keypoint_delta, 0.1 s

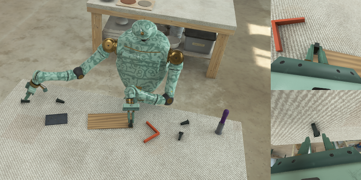R -686 1377 1498, -54 84 -6, 11 0 -99, 42. L 67 1394 1312, 6 66 -75, -99 -3 -11, 15. Base. Camera 1441, 5 65 76, 100 -7 0

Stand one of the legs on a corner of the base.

R500500500 L500502499481499497519501501
